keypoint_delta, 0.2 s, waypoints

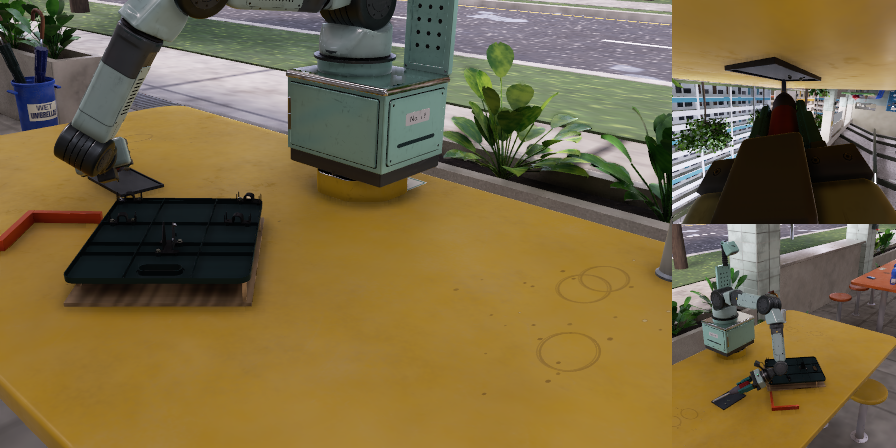R -431 414 1264, -11 40 91, -95 22 -21, 35. Camera 479, 1 39 92, 100 -2 0

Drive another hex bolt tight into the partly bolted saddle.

R501501498488498499508498501
